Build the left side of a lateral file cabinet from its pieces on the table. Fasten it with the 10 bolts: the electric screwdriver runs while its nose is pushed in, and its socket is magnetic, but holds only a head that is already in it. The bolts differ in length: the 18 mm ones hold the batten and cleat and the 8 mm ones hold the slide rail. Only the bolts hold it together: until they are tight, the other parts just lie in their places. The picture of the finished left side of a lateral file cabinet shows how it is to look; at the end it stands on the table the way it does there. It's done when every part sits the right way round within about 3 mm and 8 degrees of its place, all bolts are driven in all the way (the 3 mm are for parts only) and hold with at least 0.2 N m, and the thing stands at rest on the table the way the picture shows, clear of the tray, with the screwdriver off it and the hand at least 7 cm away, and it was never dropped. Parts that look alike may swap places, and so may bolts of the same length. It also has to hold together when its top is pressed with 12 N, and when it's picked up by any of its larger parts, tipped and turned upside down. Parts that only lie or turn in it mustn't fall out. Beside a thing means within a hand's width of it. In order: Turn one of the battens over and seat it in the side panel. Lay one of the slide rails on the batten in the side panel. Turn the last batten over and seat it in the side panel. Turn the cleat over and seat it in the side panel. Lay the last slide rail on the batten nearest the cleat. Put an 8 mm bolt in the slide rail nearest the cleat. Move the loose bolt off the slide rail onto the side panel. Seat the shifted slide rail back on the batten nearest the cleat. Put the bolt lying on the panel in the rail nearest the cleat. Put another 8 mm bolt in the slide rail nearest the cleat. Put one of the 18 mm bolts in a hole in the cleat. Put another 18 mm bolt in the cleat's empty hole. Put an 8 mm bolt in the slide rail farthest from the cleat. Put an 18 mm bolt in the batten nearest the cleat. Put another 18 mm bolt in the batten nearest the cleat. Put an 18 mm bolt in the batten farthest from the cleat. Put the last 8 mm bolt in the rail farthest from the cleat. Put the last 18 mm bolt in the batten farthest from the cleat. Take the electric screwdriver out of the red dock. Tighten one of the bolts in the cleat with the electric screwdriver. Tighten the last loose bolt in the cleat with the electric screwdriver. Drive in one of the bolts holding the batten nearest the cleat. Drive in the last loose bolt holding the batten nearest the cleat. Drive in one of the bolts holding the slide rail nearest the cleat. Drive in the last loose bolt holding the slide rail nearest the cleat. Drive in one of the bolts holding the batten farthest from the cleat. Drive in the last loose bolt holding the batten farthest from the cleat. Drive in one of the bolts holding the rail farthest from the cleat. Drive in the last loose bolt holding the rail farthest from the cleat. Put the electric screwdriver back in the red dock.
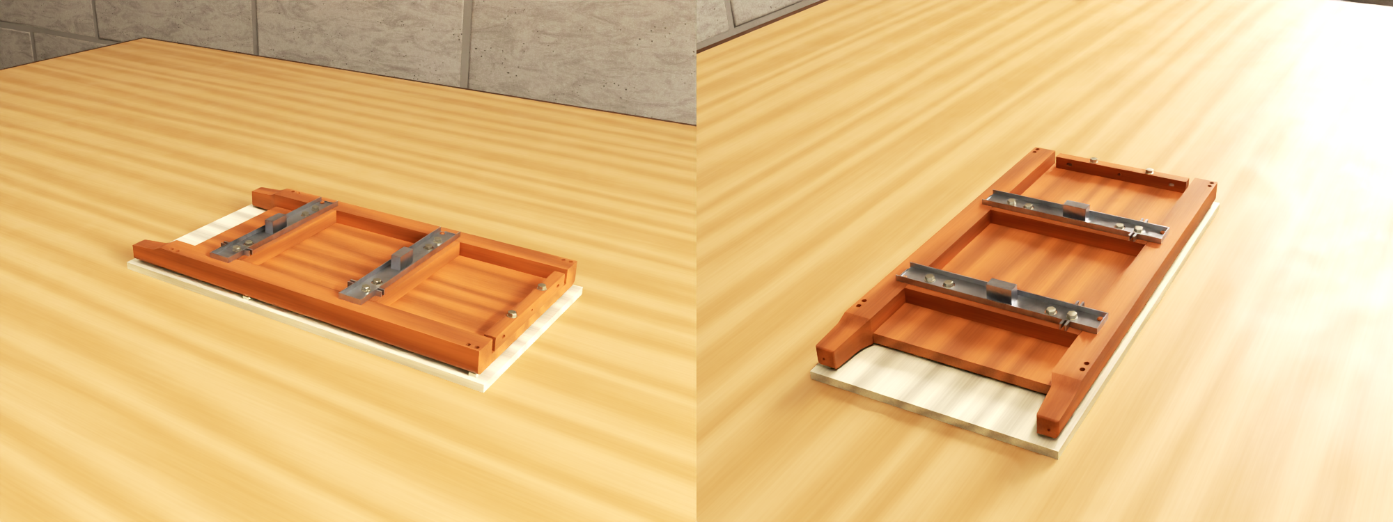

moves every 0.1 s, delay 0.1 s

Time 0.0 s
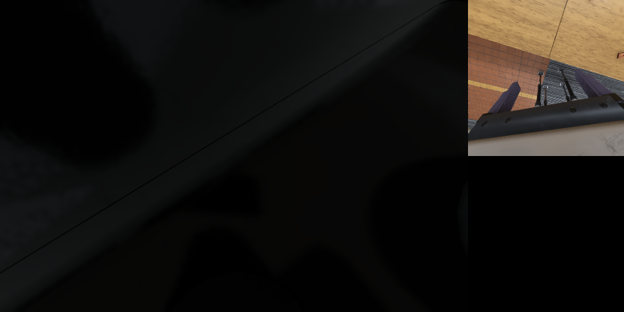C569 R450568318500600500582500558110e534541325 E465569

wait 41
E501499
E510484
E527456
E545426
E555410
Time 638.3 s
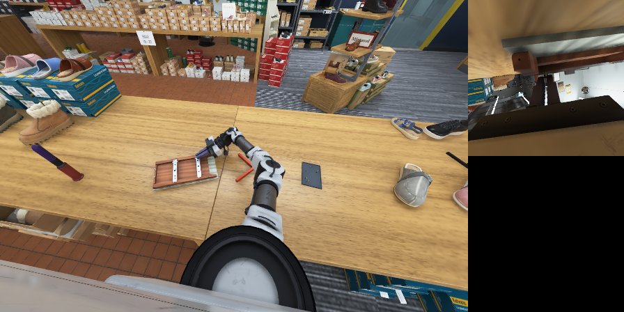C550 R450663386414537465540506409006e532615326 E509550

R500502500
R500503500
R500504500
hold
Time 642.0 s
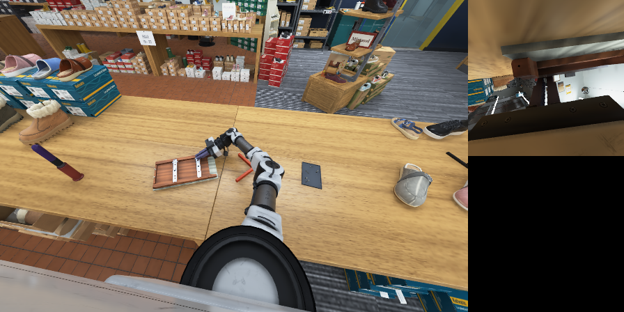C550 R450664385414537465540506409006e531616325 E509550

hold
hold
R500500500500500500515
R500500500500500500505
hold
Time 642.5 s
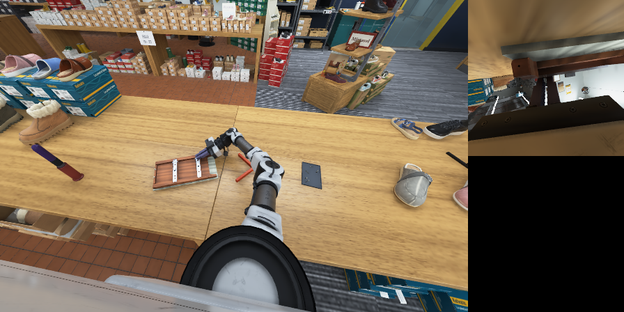C550 R450664385414537465540506409006e531616325 E509550

hold
hold
hold
hold
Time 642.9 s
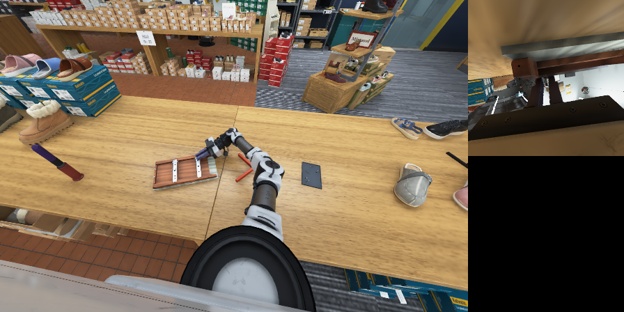C550 R449664385414537465540506409011e531616325 E509550

hold
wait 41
R500497500
R500494500
R505490500500500498500e510490501
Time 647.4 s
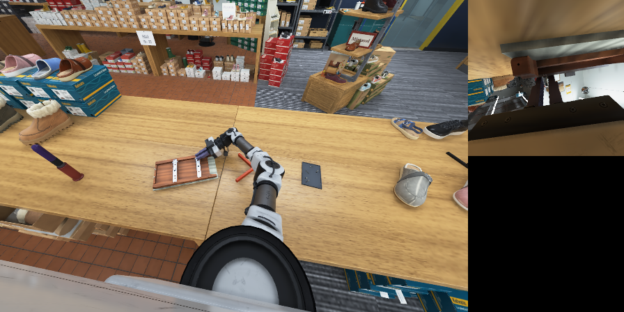C550 R449664385414537465540506409011e531615325 E509550

R511487500501500495500
R523487500502500491500
R534491498502500487500
R546495497503500482500
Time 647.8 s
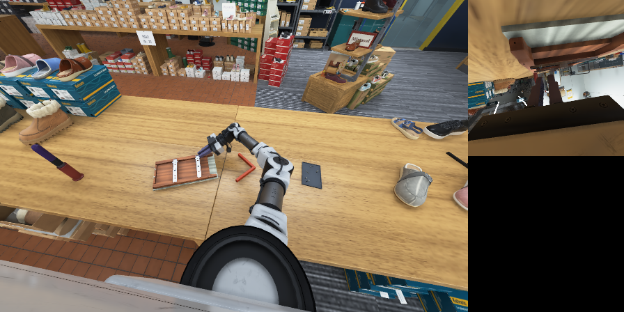C551 R456661382419546464542504409011e539612323 E509550

R552497496504500480500
R555499497504500479500
R556500497504500479500
R556499497505500478500
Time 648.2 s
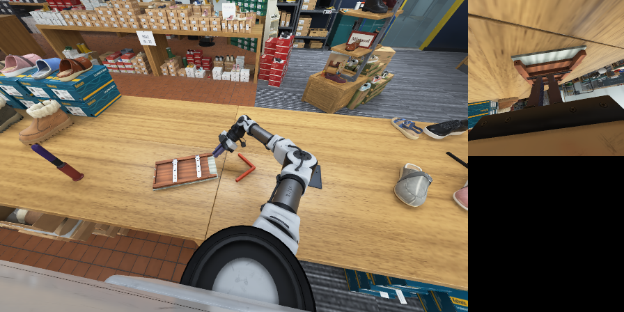C551 R478660381434568468542498409011e553601320 E509550

R555498496505501478500e523462491
R554497496505501479500
R555497497504501479500
R555497497504501479500
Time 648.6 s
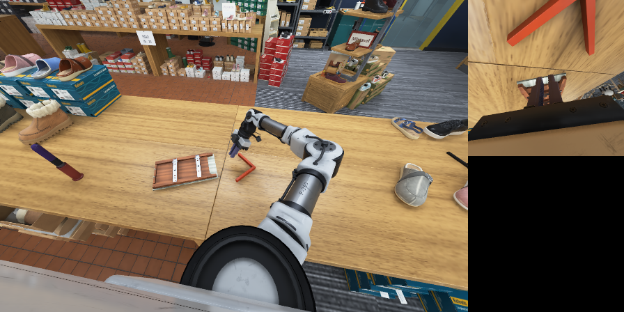C551 R498659380455585474539493408011e563586316 E509550

R554497496505501478500
R554498495505500478500
R554499496506501479500
R554500496506501479500
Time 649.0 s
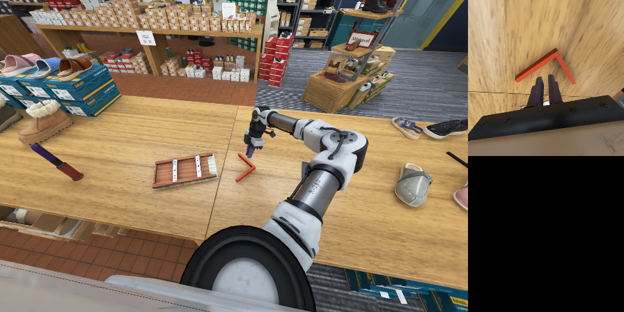C551 R523658378485597482535488407011e568573312 E509550

R555501496506501479500
R554500497506501479500
R554500497506502479500
R553500498506501479500
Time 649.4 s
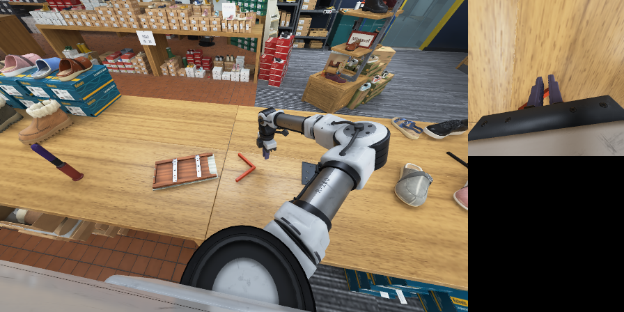C551 R546658377514599492529488405011e571564307 E509550

R554501497506501479500
R554502497507501479500e505496493
R553502497507501479500
R553502497507501479500e509506493
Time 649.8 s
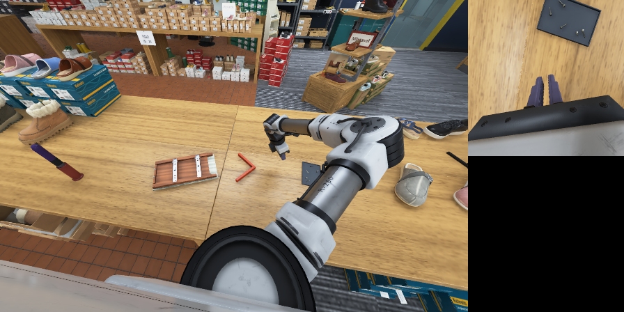C551 R565658377539592499525489404011e572558305 E509550

R554500498507501479500e510511492
R554501498508501480500e512516490
R553501498508500480500e511519490
R549500497507500481500
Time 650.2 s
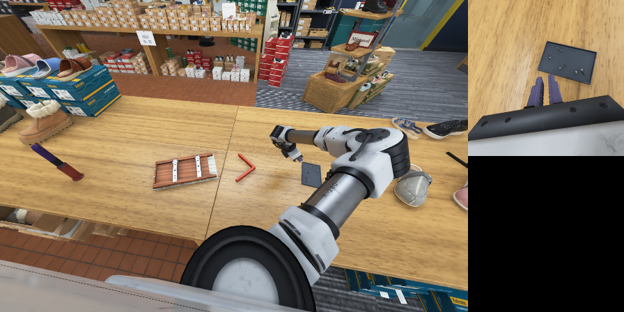C551 R590659376566575509521493402011e576563302 E509550

R544501496506500483500e507515494
R533500497505500487500e507515494
R521500498503500492500e507514493
R509500499502500496500
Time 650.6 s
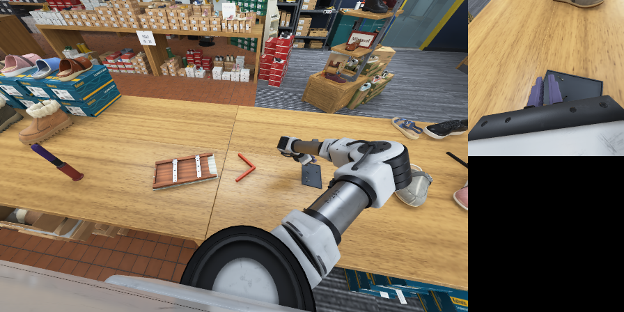C551 R606659375580558514520497402011e579569298 E509550

hold
hold
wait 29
R500502500
R500511501
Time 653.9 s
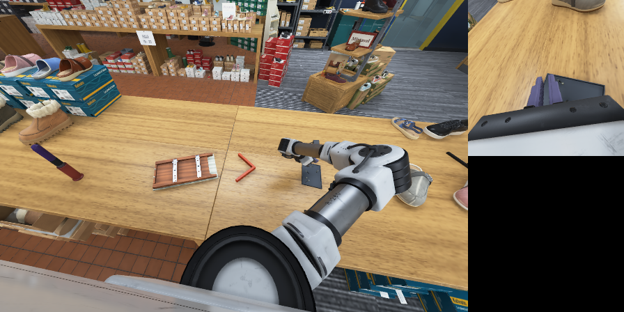C551 R607659375581556515519498402011e580570298 E509550

R500521502
R499527502
R499527500
R500519499
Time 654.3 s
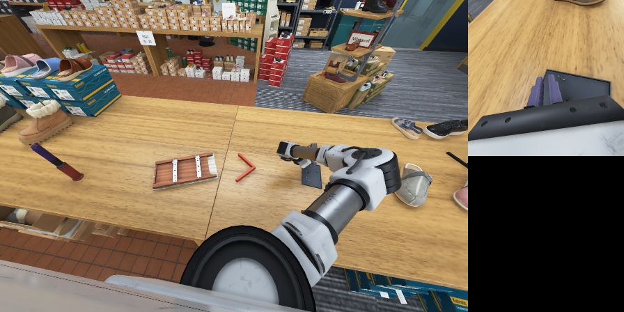C551 R607664376581556515519498402011e579576299 E509550

R500511499
R500506500
R500505500
R500503500
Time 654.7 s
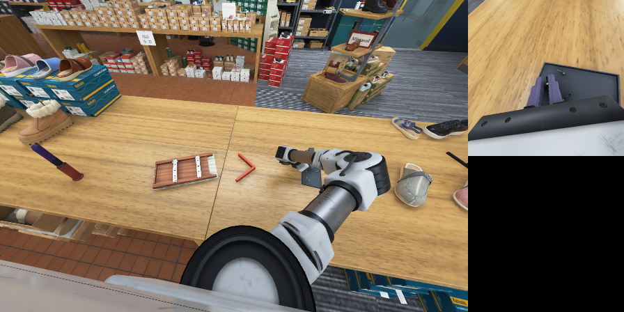C551 R607672375581556515519498402011e579580301 E509550

hold
R500500500
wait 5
R501500500
hold
hold
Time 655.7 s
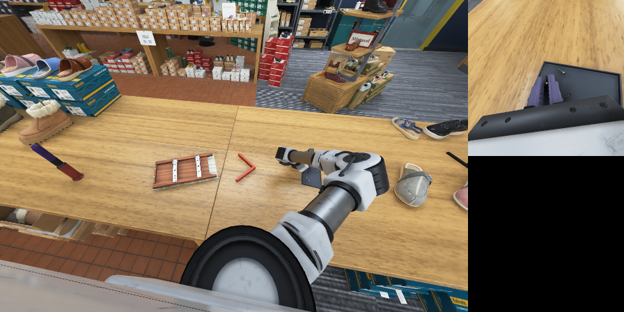C551 R607673375581556515519498402011e578580301 E509550

R501500500500500500489
hold
hold
hold
hold
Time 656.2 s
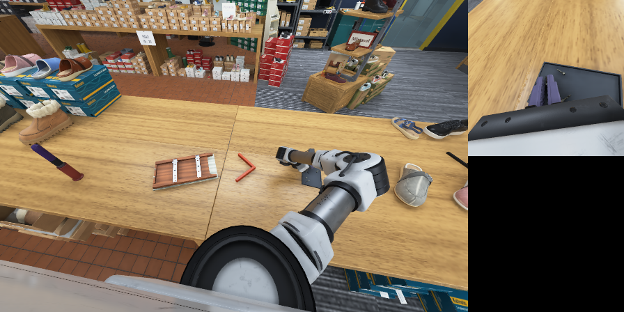C551 R608673375581556515519498402008e579580301 E509550

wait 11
R500499500
R499495500
R496489500
R490481500499500502500
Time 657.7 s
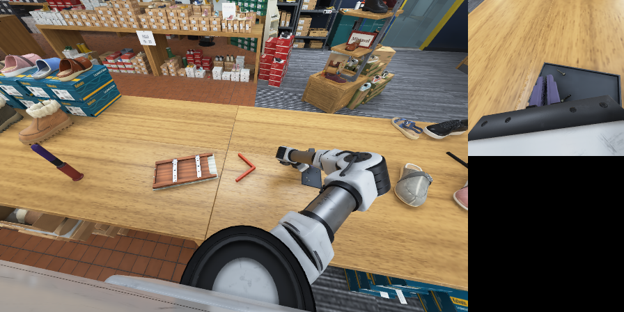C551 R607671375581556515520498402006e579580300 E509550

R481475500498500504500
R472471500498500507500
R462474500498500509500e501481496
R455481500498500510500
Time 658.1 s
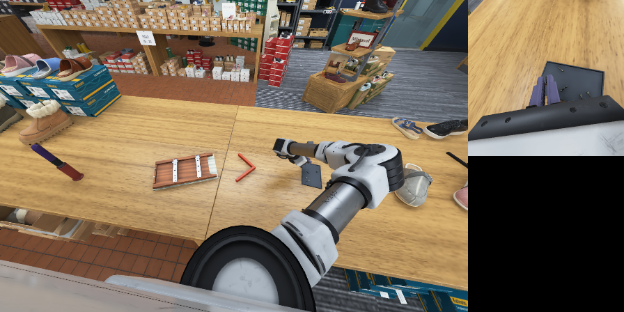C551 R598661375577562514520498402006e579572299 E509550

R449489500497500511500
R446494501497500512500
R445497501497500513500
R445498499497500513500
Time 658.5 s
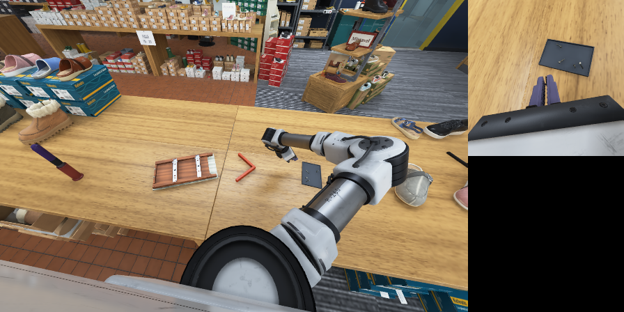C551 R577656375566574512521497402006e578567300 E509550

R445498499497499513500
R444498501497499512500
R445498502497499512500e492508511
R446498501497499513500
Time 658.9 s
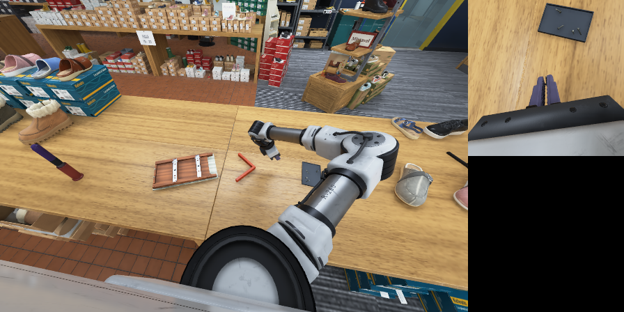C551 R555655375552585509522496403006e575567304 E509550

R447498500497499513500
R445497500497499513500
R444498501497499512500
R445499501498499513500
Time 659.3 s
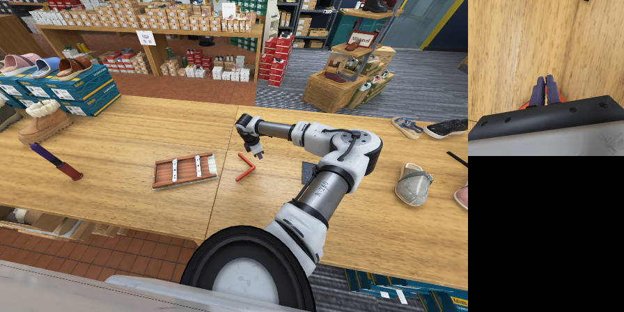C551 R535654374538592506524496403006e571570308 E509550

R445500501498499513500
R445500500498499513500
R444501499497499513500
R445501499497499513500e485517513
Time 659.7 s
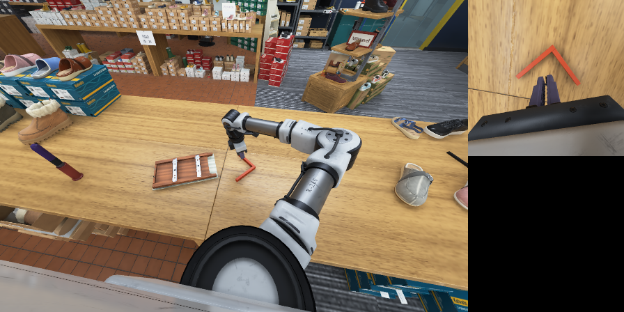C551 R509654374519598503526497404006e566574314 E509550

R446501499498499512500
R446501499498499512500
R445500500498499513500
R444503500498499513500
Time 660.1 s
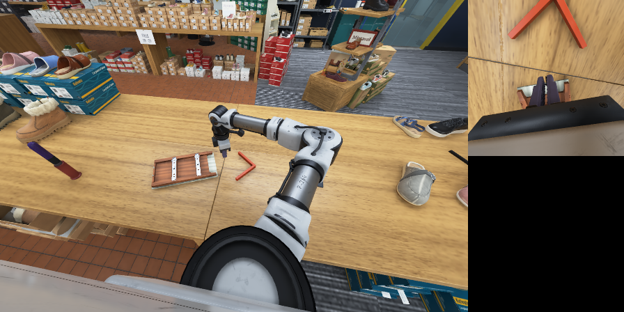C550 R486649374502600499527498404006e557575320 E509550

R444503501498499513500
R444503501498499513500
R444502501498499513500
R443503500498499513500
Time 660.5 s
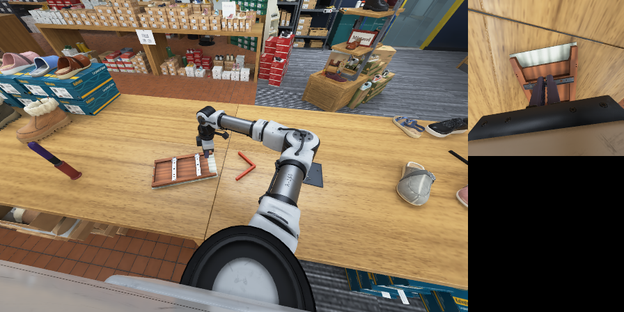C550 R466650374486599496528500404006e548582325 E509550

R443504499498499513500
R444505500499500513500e472521506
R447507500499500512500
R450510499499499512500
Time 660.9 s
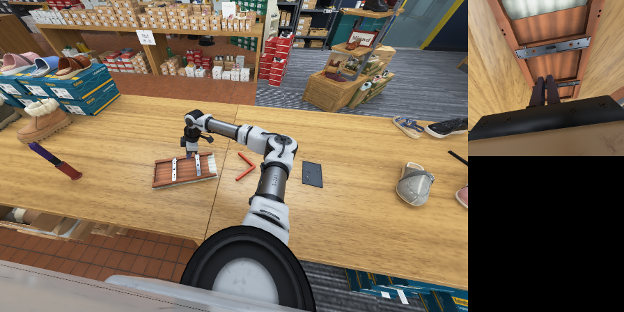C550 R440653374467594492529502404006e537591330 E509550

R459514499499499510500
R471515500500500507500
R483513501500500505500
R492510501
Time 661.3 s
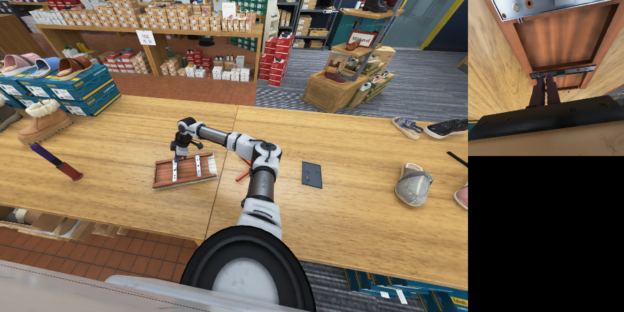C551 R426662372456589490531505405006e529602330 E509550

R498506501
hold
hold
hold
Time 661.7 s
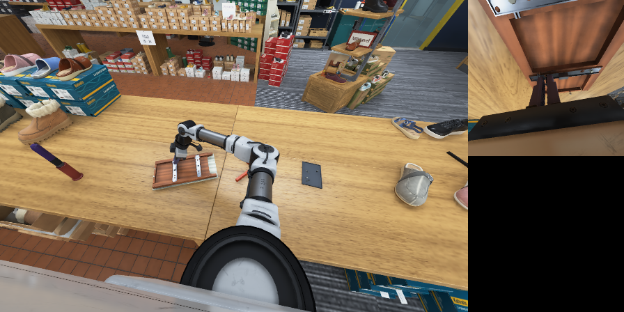C551 R424664372454588490531505405006e527604330 E509550

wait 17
R500501500
R501502500
hold
R500502500
R500502500
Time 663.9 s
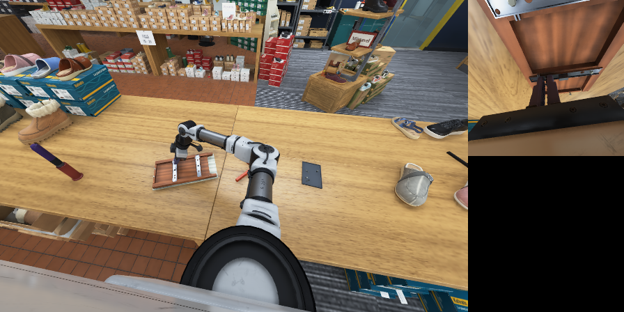C551 R425665372454588490531505405006e528604330 E509550

R500502500
R500502500
hold
hold
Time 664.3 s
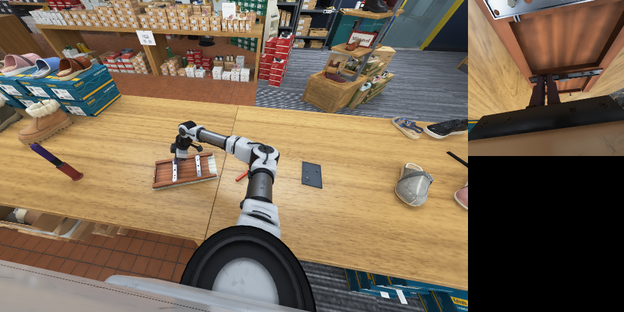C551 R425666372454588490531505405006e527605330 E509550

hold
hold
hold
hold
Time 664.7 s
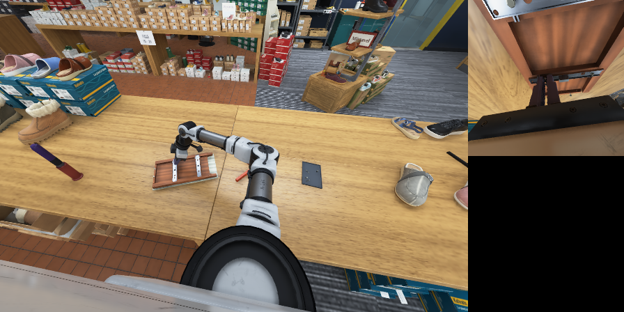C551 R424666372454588490531505405006e527605330 E509550

hold
hold
hold
hold
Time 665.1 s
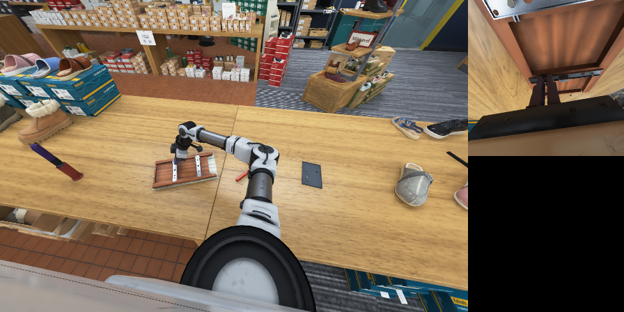C551 R424666372454588490531505405006e527605330 E509550

R500501500
hold
R500501500500500500514
R500500500500500500505
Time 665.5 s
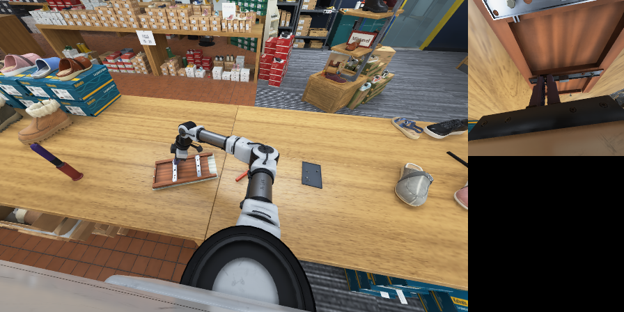C551 R424666372454588490531505405006e527605330 E509550

hold
hold
hold
hold
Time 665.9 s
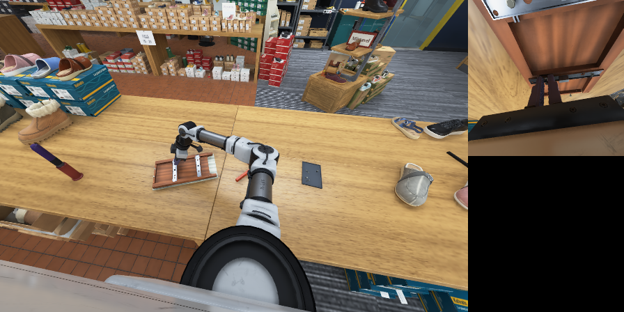C551 R424666372454588490531505405011e527605330 E509550

hold
hold
hold
hold
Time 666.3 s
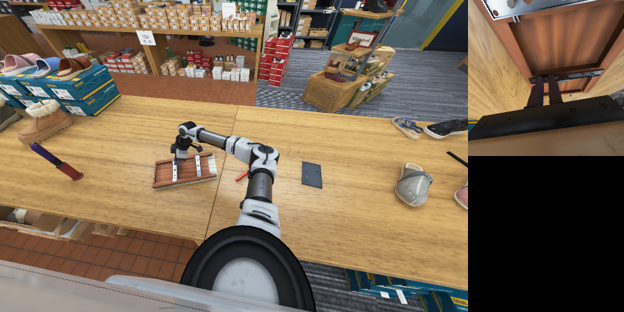C551 R424666372454588490531505405011e527605330 E509550

hold
hold
hold
hold
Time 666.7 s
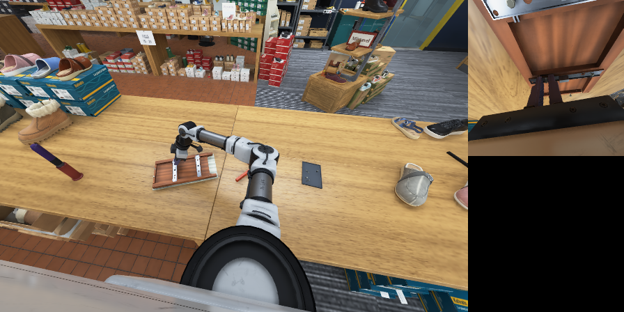C551 R424666372454588490531505405011e527605330 E509550

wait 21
R500497500
R502493500
R507488500499501499500
R514486499497502497500
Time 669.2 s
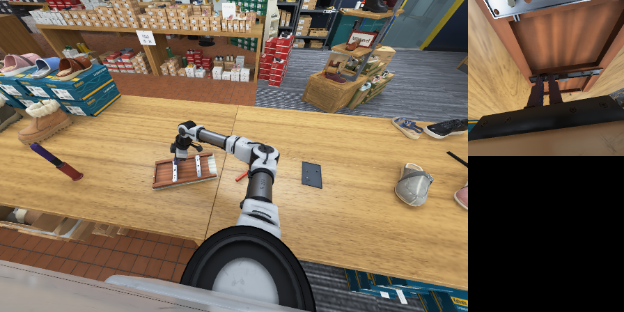C551 R425665372454588490531505405011e528604330 E509550

R527488498495504495500
R539492498493506493500
R549497498491508490500
R553498497491508489500
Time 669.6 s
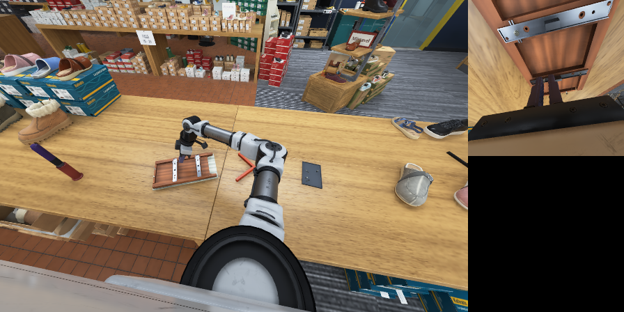C551 R435660372460591487526498403011e534600329 E509550

R555498497491508489500
R556498497491508489500
R556498498491509488500
R556498497491509488500
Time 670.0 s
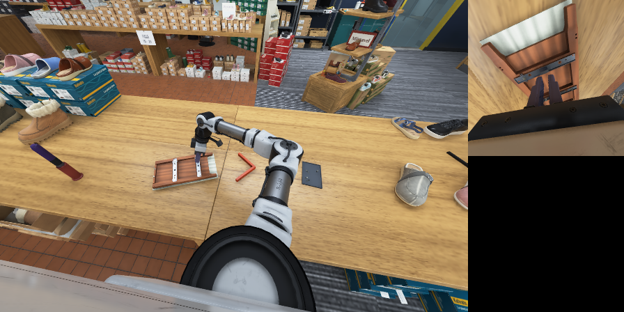C551 R457659371472594480513483402011e544595326 E509550

R556498497492509488500
R556498497492508488500
R556497498493508487500
R556497497493509487500
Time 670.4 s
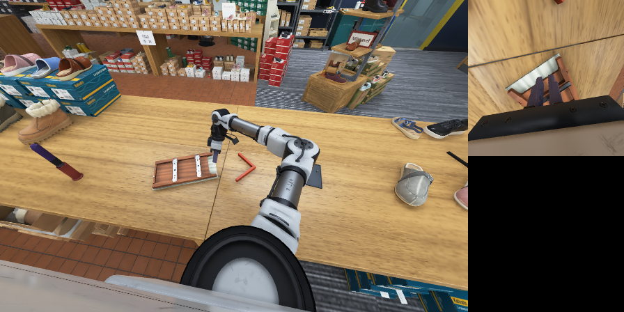C551 R480658370484595472496471404011e552590323 E509550

R556497497493509487500
R556498498494509487500
R555498499494508487500
R555499498494508486500
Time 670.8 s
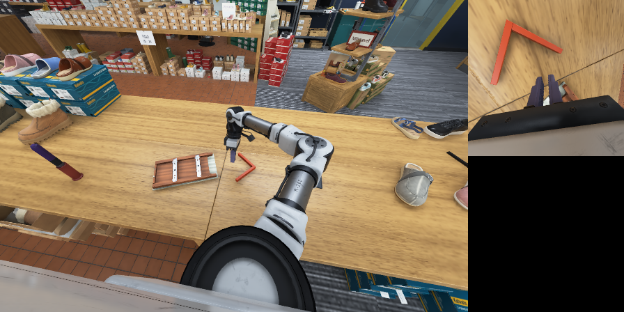C551 R503657370498594465478465409011e558585320 E509550

R556499497495508486500
R556500496495508486500
R556500496496508486500
R556502497496508486500e504490497
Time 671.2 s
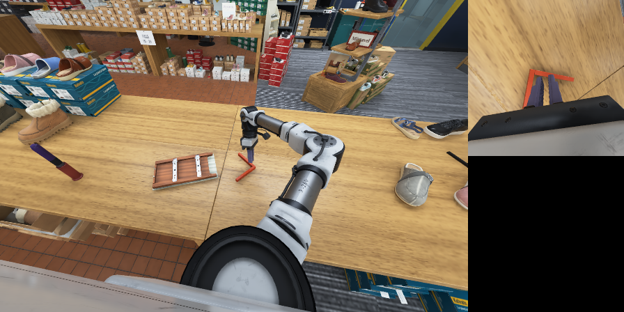C551 R526657369511590457461464415011e562581317 E509550

R557502497496508486500
R557502497496507485500e500491500
R557502497497507485500
R556502498498507485500
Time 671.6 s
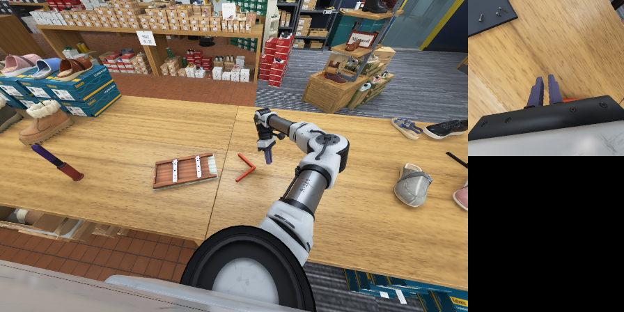C550 R549657370522584450443469423011e562577318 E509550

R555503498498507485500
R555503498498507485500
R555502497498506485500
R554502496498506485500
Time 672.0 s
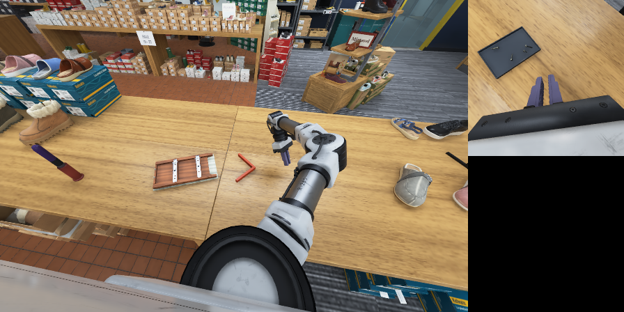C550 R572658369533576445430480431011e561578318 E509550

R551501497499505485500
R545500498499504487500e495516503
R533500499499503490500
R521501499500502494500
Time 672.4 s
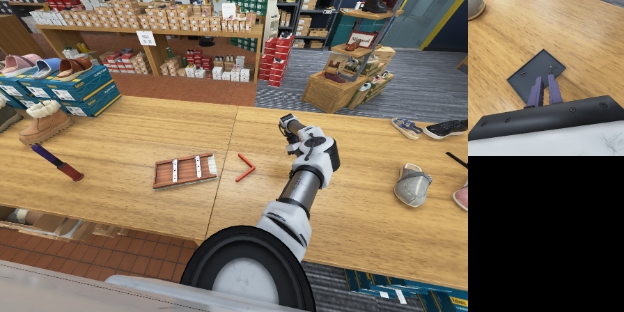C550 R593658367543568440423494437011e559583320 E509550

R510499500
R503500500500500499500
hold
hold
